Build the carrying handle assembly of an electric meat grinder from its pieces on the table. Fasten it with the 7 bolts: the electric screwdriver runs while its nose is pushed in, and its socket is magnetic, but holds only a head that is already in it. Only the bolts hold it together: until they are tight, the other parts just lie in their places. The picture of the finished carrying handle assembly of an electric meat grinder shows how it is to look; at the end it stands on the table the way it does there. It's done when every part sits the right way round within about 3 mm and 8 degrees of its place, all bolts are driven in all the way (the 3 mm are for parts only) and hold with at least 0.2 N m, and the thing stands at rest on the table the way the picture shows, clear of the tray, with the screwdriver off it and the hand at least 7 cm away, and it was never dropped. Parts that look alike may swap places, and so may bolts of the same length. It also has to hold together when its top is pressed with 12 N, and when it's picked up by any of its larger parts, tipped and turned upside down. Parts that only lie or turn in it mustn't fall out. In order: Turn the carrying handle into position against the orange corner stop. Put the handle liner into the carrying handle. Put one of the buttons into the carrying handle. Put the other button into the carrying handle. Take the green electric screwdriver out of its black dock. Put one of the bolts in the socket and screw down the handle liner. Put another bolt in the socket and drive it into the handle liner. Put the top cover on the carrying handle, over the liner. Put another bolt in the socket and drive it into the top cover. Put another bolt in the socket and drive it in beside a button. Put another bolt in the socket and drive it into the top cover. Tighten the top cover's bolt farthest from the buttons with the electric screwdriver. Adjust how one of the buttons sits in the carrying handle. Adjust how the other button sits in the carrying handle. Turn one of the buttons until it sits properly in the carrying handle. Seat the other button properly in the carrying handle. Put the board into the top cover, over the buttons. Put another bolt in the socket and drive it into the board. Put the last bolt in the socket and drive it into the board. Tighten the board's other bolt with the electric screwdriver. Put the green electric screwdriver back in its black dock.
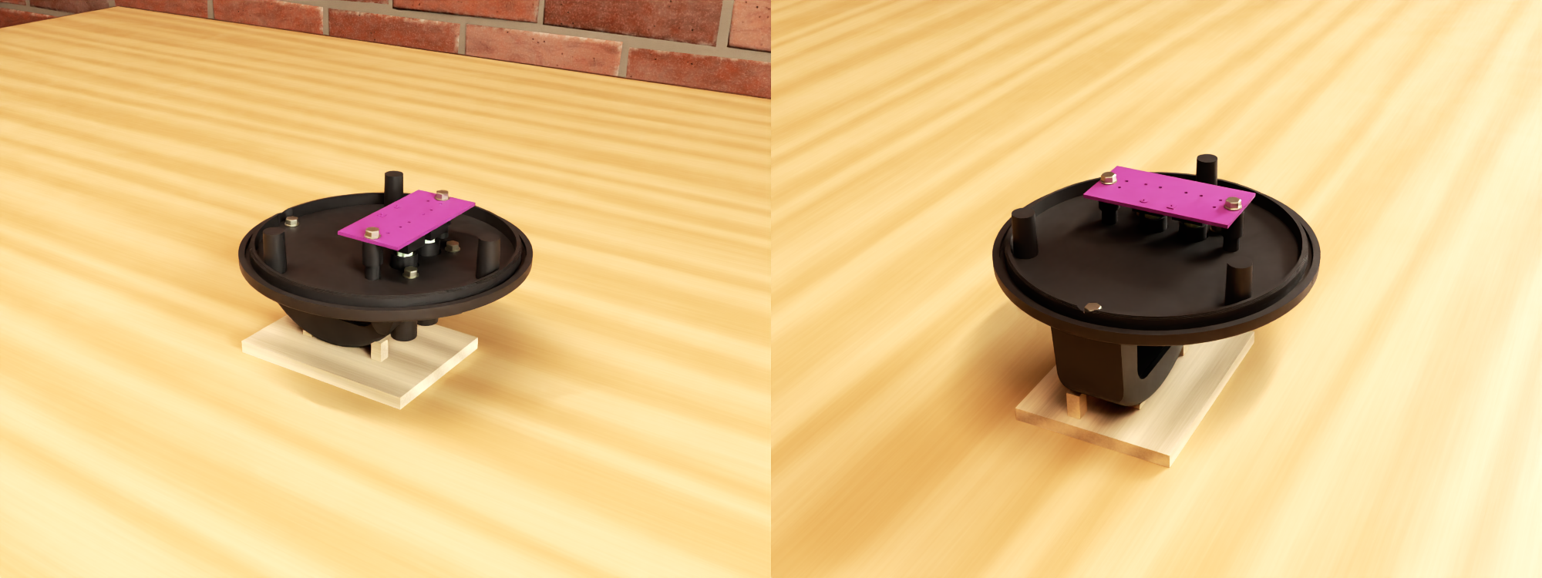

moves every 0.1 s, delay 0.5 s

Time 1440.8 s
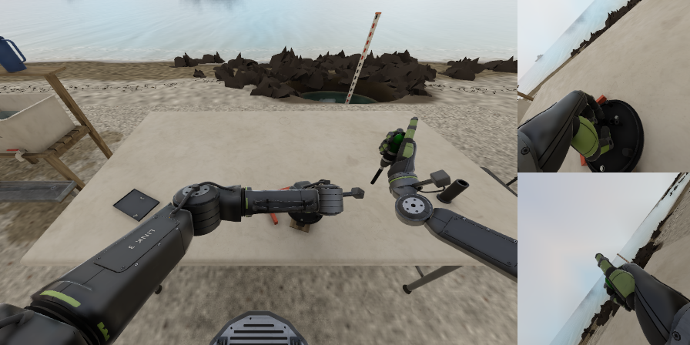C545 R585572363445480581583479551000t568594580i522547583m506536571r488535571l472543574e628575251 L539632345499600507518507402007t517469606i518437608m507457574r490460566l479461560e468581305 E500545

L500502498
L499502499
L499502499
L499501499
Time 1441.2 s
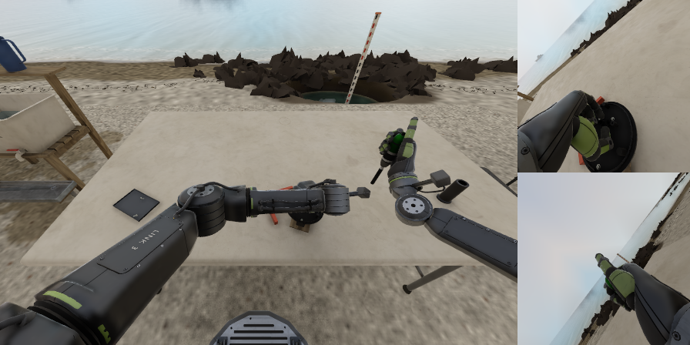C545 R585572363445480581583479551000t568594580i522547583m506536571r488535571l472543574e629575251 L543632344499600507519507402007t517469606i518437608m507457574r490460566l479461560e472580304 E500545

hold
Li500500499
hold
Li500499499
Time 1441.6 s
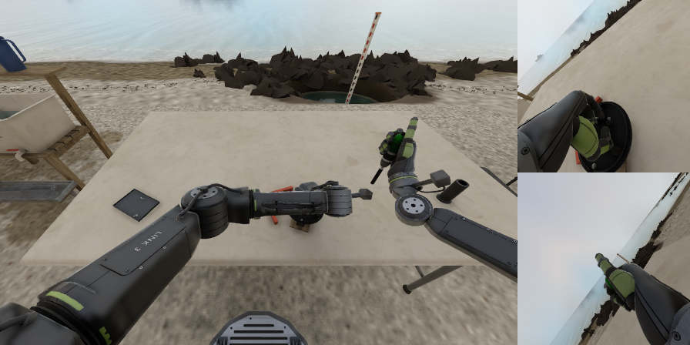C545 R585572363445480581583478551000t568594580i522547583m506536571r488535571l472543574e628575251 L543633344499600507518507402007t517469606i518437608m507457574r490460566l479461560e472581303 E500545

L499499499
hold
L499499498i500500501
hold
L500499497
L500498497
L500498497
L499498497
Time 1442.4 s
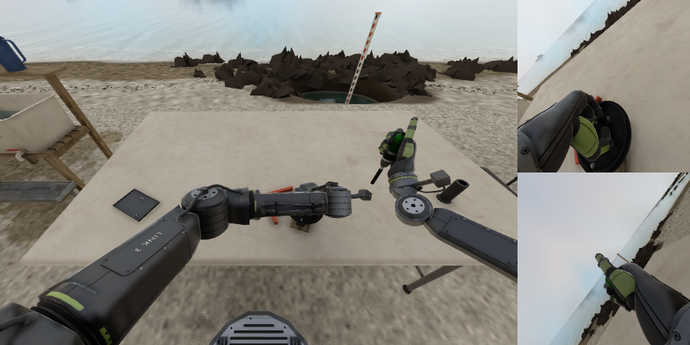C545 R585572363445480581583479551000t568594580i522547583m506536571r488535571l472543574e628575251 L543634344499600507518507402008t517469606i518437607m507457574r490460566l479461560e472581303 E500545

hold
Li500501499
hold
hold
